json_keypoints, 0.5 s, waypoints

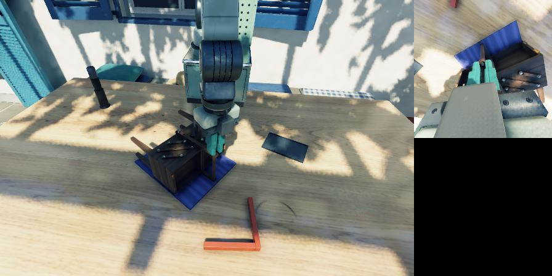R 450 35 146, 0 0 -100, 63 -78 1, 11. Camera 816 61 502, -74 -9 -66, -14 99 1
{"arm": {"points": [449.2, 35.6, 266.2, 440.0, 47.2, 146.1, 459.4, 23.0, 146.3]}}

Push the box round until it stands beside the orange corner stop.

{"arm": {"points": [449.6, 36.7, 259.1, 440.7, 48.4, 139.0, 459.7, 24.1, 139.2]}}
